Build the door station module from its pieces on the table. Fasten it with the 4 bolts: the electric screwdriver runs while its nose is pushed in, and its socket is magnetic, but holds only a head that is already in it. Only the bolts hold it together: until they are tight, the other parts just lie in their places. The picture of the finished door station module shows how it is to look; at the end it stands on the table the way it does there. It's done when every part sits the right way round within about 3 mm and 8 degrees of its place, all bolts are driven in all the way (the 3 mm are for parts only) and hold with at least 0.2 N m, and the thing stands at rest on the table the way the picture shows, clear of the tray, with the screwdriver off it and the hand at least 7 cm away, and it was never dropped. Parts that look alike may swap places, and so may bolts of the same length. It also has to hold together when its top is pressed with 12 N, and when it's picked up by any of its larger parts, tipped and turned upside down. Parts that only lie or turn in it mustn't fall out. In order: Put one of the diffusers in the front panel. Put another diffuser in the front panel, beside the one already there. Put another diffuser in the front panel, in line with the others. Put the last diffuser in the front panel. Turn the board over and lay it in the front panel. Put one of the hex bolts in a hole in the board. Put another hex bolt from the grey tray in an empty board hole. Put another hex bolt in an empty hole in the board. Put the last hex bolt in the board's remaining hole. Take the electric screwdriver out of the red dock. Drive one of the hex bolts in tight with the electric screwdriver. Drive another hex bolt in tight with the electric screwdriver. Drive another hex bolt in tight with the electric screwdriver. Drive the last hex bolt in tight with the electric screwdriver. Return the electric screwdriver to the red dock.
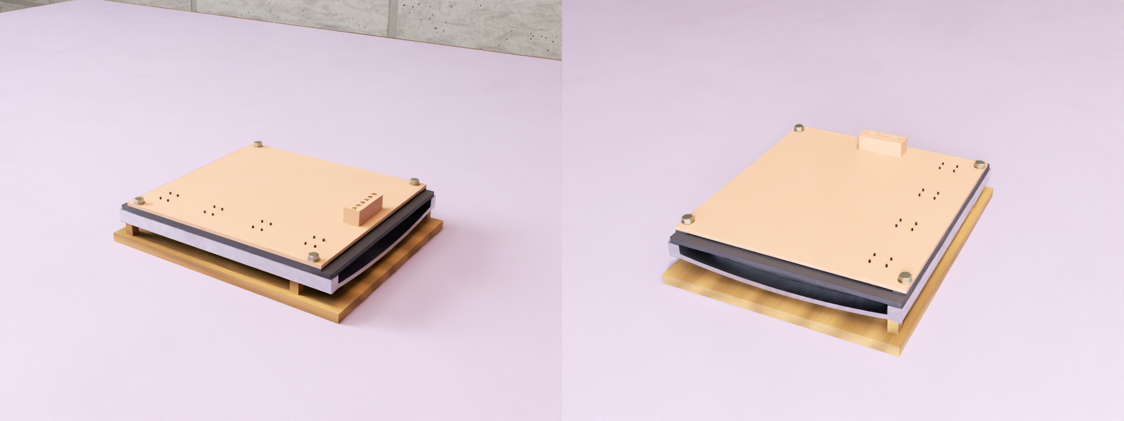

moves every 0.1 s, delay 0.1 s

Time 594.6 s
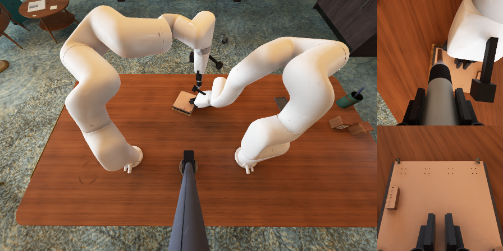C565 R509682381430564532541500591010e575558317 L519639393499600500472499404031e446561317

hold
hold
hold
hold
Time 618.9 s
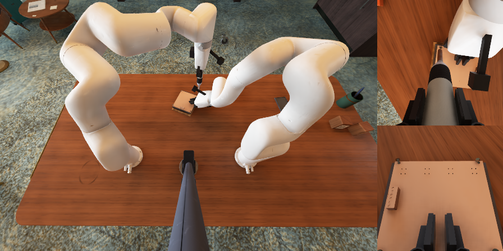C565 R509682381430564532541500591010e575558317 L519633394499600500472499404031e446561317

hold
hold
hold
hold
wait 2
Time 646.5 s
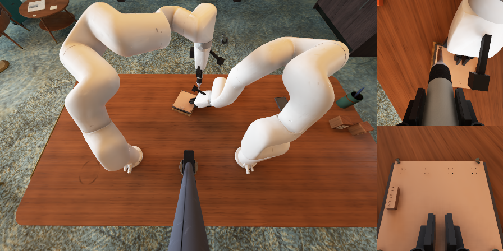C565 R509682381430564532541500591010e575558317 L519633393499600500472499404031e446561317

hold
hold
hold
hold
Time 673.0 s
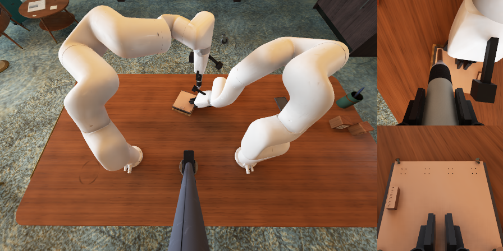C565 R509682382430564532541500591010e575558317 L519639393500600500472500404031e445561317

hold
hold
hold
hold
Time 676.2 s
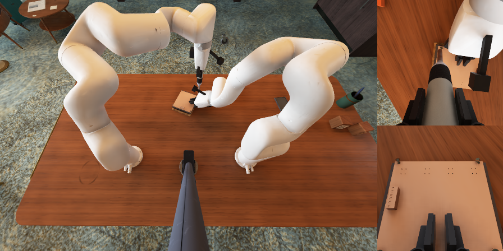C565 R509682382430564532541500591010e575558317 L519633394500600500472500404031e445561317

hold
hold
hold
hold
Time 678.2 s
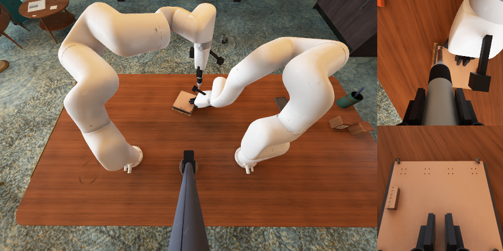C565 R509682382430564532541500591010e575558317 L519633394500600500472500404031e445561317

hold
hold
hold
hold
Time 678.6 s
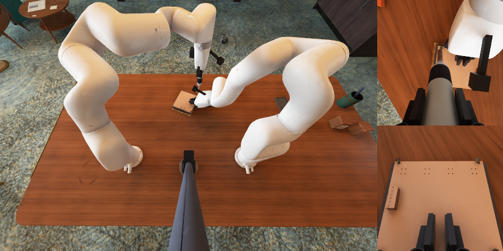C565 R509682382430564532541500591010e575558317 L519633394500600500472500404031e445561317

hold
hold
hold
hold
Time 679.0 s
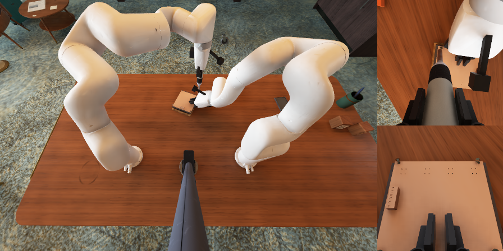C565 R509682382430564532541500591010e575558317 L519633394500600500472500404031e445561317

hold
hold
hold
hold
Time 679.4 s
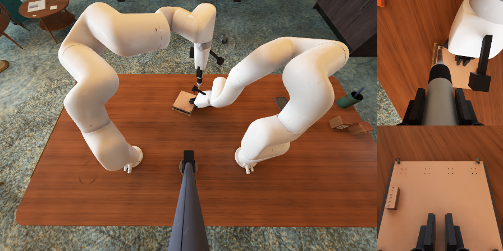C565 R509682382430564532541500591010e575558317 L519633394500600500472500404031e445561317

hold
hold
hold
hold
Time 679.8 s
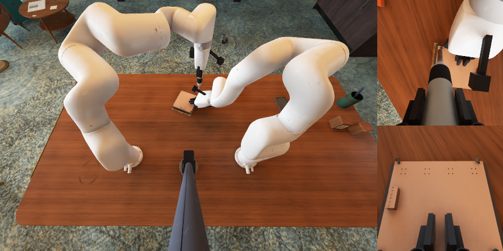C565 R509682382430564532541500591010e575558317 L519633394500600500472500404031e445561317

hold
hold
hold
hold
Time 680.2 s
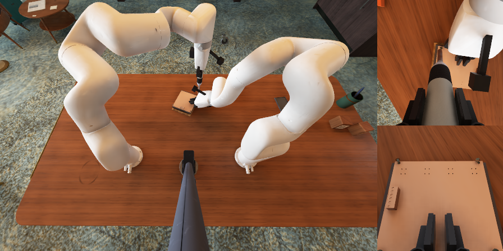C565 R509682382430564532541500591010e575558317 L519633394500600500472500404031e445561317

hold
hold
hold
hold
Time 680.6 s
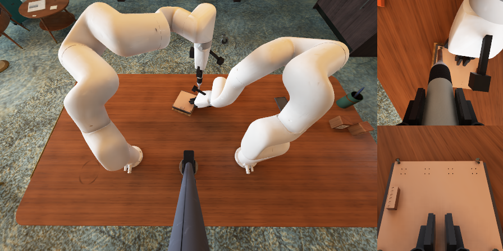C565 R509682382430564532541500591010e575558317 L519633394500600500472500404031e445561317

hold
hold
hold
hold
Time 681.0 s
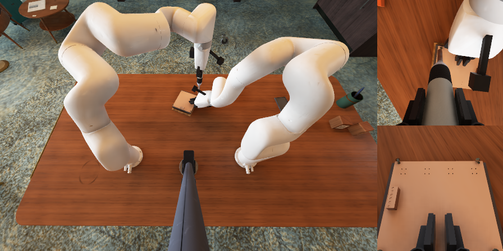C565 R509682382430564532541500591010e575558317 L519633394500600500472500404031e445561317

hold
hold
hold
hold
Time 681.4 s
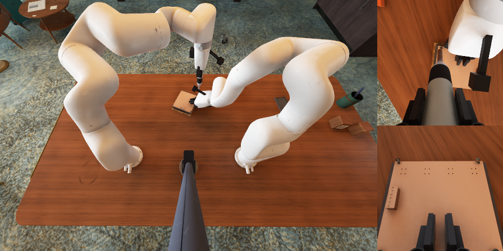C565 R509682382430564532541500591010e575558317 L519633394500600500472500404031e445561317

hold
hold
hold
hold
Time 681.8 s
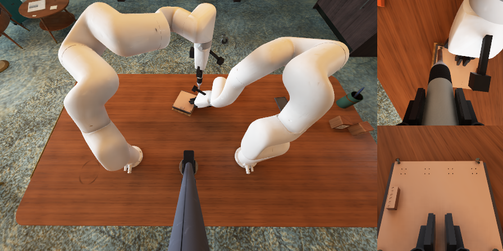C565 R509682382430564532541500591010e575558317 L519633394500600500472500404031e445561317

hold
hold
hold
hold
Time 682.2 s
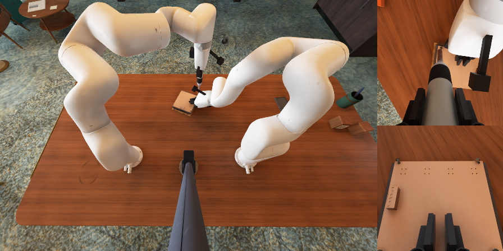C565 R509682382430564532541500591010e575558317 L519633394500600500472500404031e445561317

hold
hold
hold
hold
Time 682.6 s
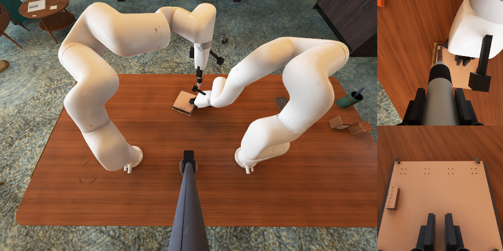C565 R509682382430564532541500591010e575558317 L519633394500600500472500404031e445561317

hold
hold
hold
hold
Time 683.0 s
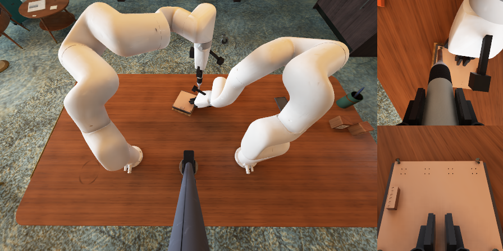C565 R509682382430564532541500591010e575558317 L519633394500600500472500404031e445561317

hold
hold
hold
hold
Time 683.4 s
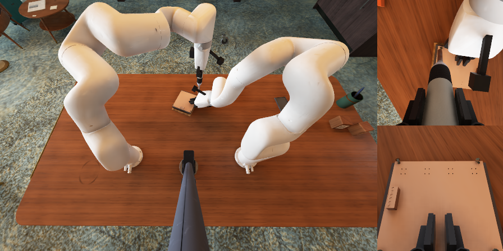C565 R509682382430564532541500591010e575558317 L519633394500600500472500404031e445561317

hold
hold
hold
hold
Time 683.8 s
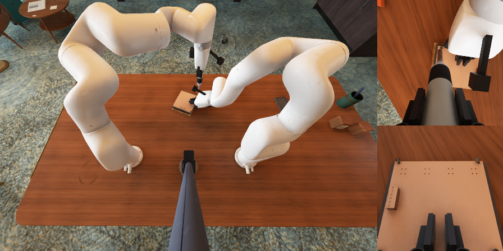C565 R509682382430564532541500591010e575558317 L519633394500600500472500404031e445561317

hold
hold
hold
hold
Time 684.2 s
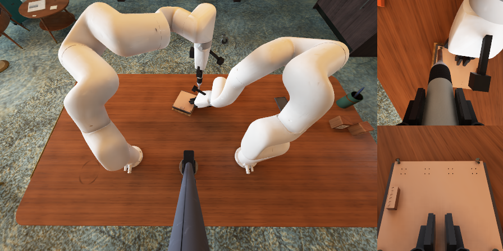C565 R509682382430564532541500591010e575558317 L519633394500600500472500404031e445561317

hold
hold
hold
hold
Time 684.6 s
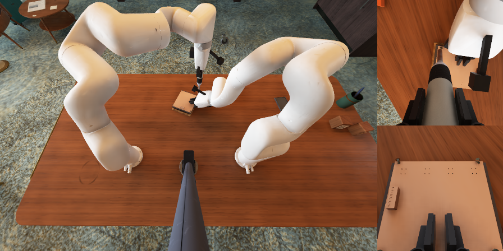C565 R509682382430564532541500591010e575558317 L519633394500600500472500404031e445561317

hold
hold
hold
hold
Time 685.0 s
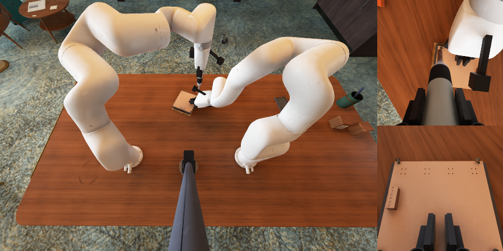C565 R509682382430564532541500591010e575558317 L519633394500600500472500404031e445561317

hold
hold
hold
hold
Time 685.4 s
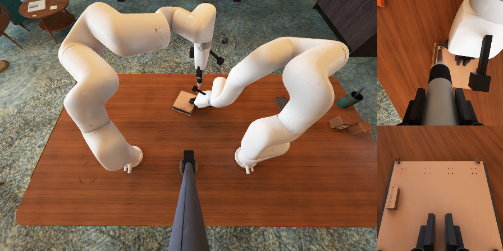C565 R509682382430564532541500591010e575558317 L519633394500600500472500404031e445561317

hold
hold
hold
hold
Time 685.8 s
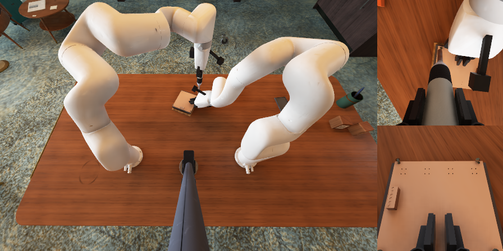C565 R509682382430564532541500591010e575558317 L519633394500600500472500404031e445561317

hold
hold
hold
hold
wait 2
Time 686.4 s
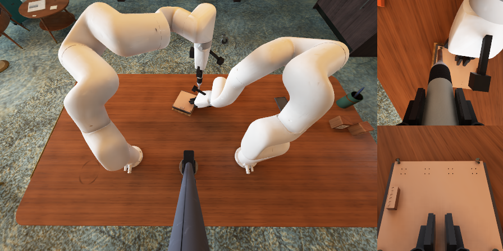C565 R509682382430564532541500591010e575558317 L519633394500600500472500404031e445561317

hold
hold
hold
hold
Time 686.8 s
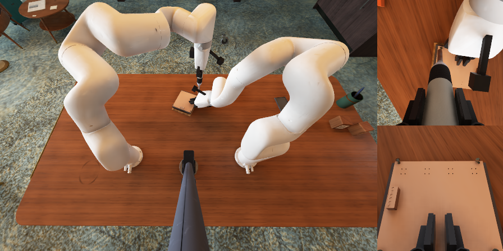C565 R509682382430564532541500591010e575558317 L519633394500600500472500404031e445561317

hold
hold
hold
hold
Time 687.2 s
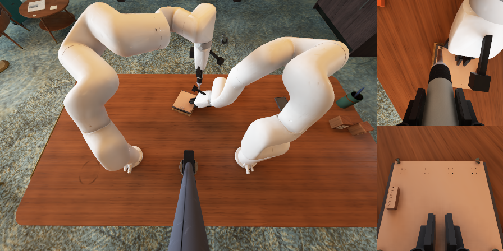C565 R509682382430564532541500591010e575558317 L519633394500600500472500404031e445561317

hold
hold
hold
hold
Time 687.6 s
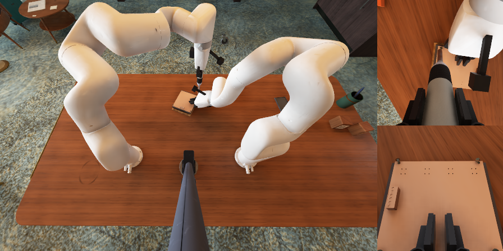C565 R509682382430564532541500591010e575558317 L519633394500600500472500404031e445561317

hold
hold
hold
hold
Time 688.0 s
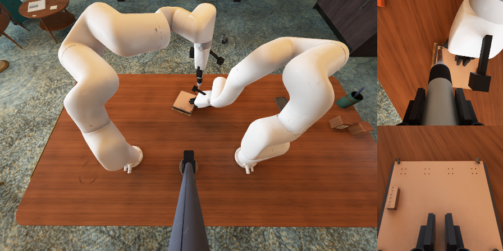C565 R509682382430564532541500591010e575558317 L519633394500600500472500404031e445561317

hold
hold
hold
hold
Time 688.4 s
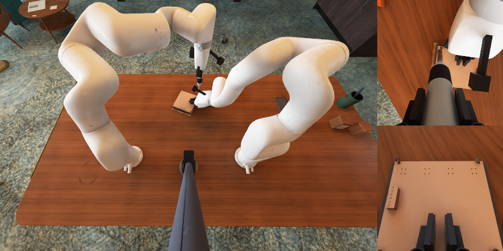C565 R509682382430564532541500591010e575558317 L519633394500600500472500404031e445561317

hold
hold
hold
hold
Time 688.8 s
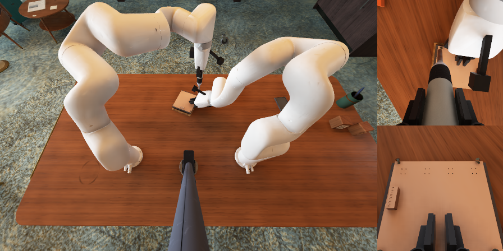C565 R509682382430564532541500591010e575558317 L519633394500600500472500404031e445561317

hold
hold
hold
hold
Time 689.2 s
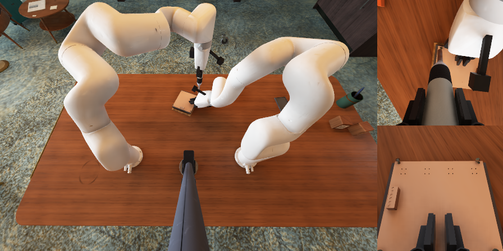C565 R509682382430564532541500591010e575558317 L519633394500600500472500404031e445561317

L500502500
L500508499
L499512499
L499513499
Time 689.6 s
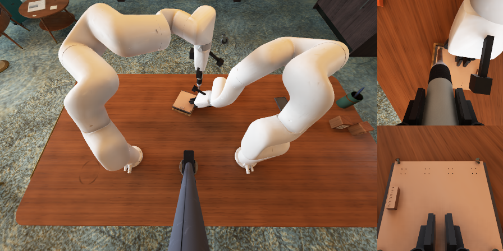C565 R509682382430564532541500591010e575558317 L519636393500600500472500404031e445561317

L499509499
hold
hold
hold
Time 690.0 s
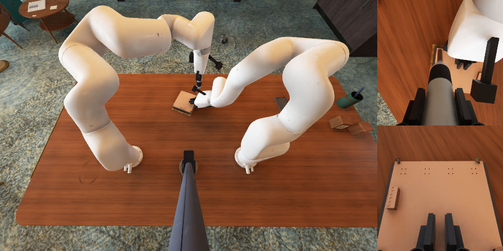C565 R509682382430564532541500591010e575558317 L519639393500600500472500404031e445561317

hold
hold
hold
hold
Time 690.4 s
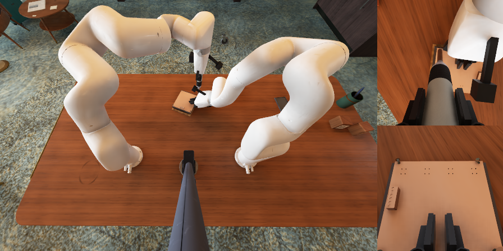C565 R509682382430564532541500591010e575558317 L519639393500600500472500404031e445561317

hold
hold
hold
hold
hold
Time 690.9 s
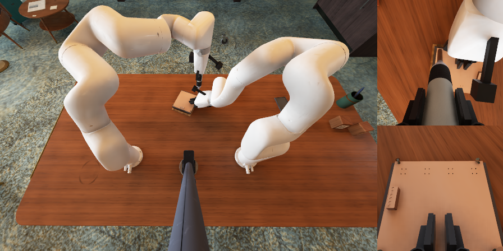C565 R509682382430564532541500591010e575558317 L519639393500600500472500404031e445561317

hold
hold
hold
hold
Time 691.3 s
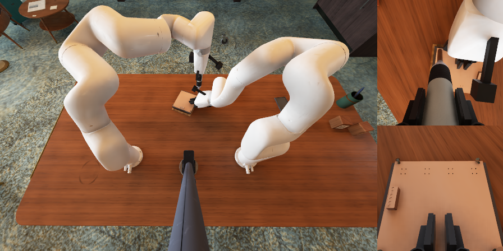C565 R509682382430564532541500591010e575558317 L519639393500600500472500404031e445561317

hold
hold
hold
hold
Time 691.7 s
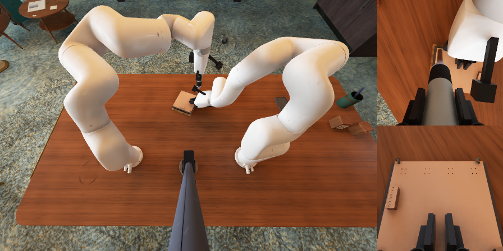C565 R509682382430564532541500591010e575558317 L519639393500600500472500404031e445561317

hold
hold
hold
hold
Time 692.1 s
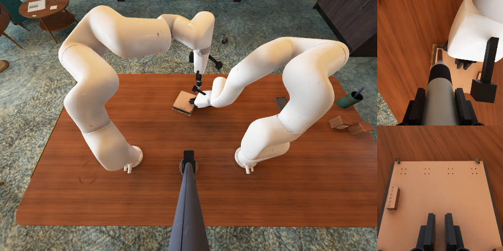C565 R509682382430564532541500591010e575558317 L519639393500600500472500404031e445561317

hold
hold
hold
hold
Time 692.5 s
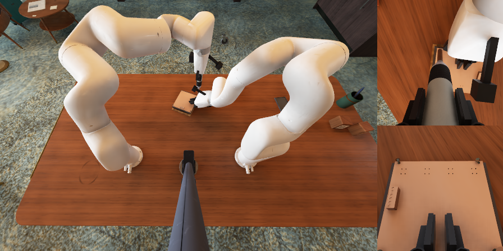C565 R509682382430564532541500591010e575558317 L519639393500600500472500404031e445561317

hold
hold
hold
hold
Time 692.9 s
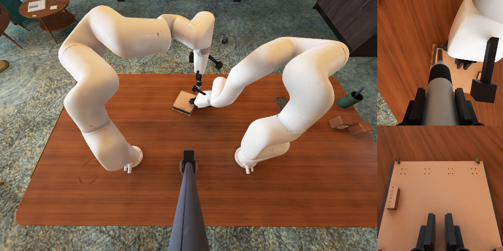C565 R509682382430564532541500591010e575558317 L519639393500600500472500404031e445561317

hold
hold
hold
hold
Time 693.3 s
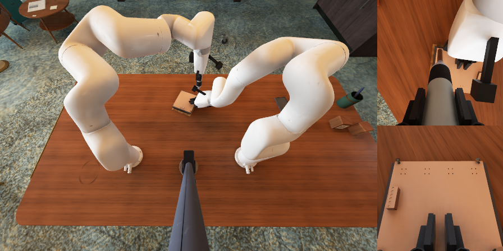C565 R509682382430564532541500591010e575558317 L519639393500600500472500404031e445561317

hold
hold
hold
hold
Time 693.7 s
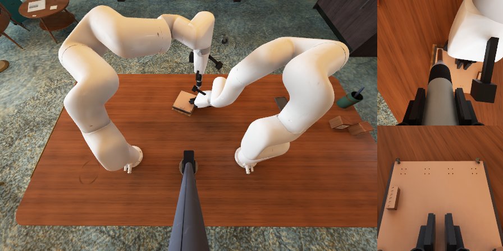C565 R509682382430564532541500591010e575558317 L519639393500600500472500404031e445561317

hold
hold
hold
hold
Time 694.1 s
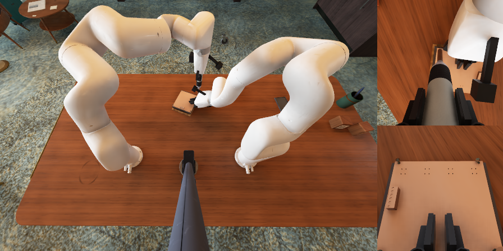C565 R509682382430564532541500591010e575558317 L519639393500600500472500404031e445561317

hold
hold
hold
hold
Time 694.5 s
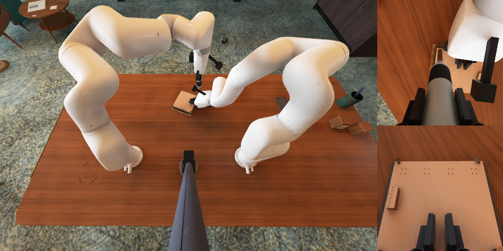C565 R509682382430564532541500591010e575558317 L519639393500600500472500404031e445561317

hold
hold
hold
hold
